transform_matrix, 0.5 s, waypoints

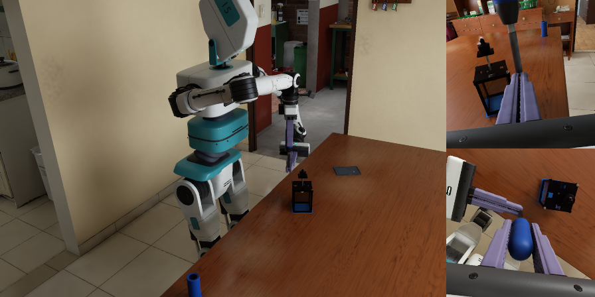R 368 33 1017, -1 1 -100, 49 -87 -1, 32. L 362 45 885, 27 -94 -21, -96 -28 0, 2. Base. Camera 1050 -1384 1700, -53 74 -41, 82 56 -5
right matrix: 0.874 0.486 -0.006 0.368 0.486 -0.874 0.006 0.033 -0.002 -0.008 -1.000 1.017; gripper: 0.032
left matrix: 0.057 -0.960 0.273 0.362 -0.199 -0.279 -0.940 0.045 0.978 0.000 -0.207 0.885; gripper: 0.002
base: 0.000 0.000 0.000

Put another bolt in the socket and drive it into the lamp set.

right matrix: 0.874 0.486 -0.004 0.368 0.486 -0.874 0.002 0.033 -0.003 -0.004 -1.000 1.017; gripper: 0.022
left matrix: 0.052 -0.961 0.273 0.362 -0.186 -0.278 -0.942 0.044 0.981 -0.002 -0.193 0.889; gripper: 0.001
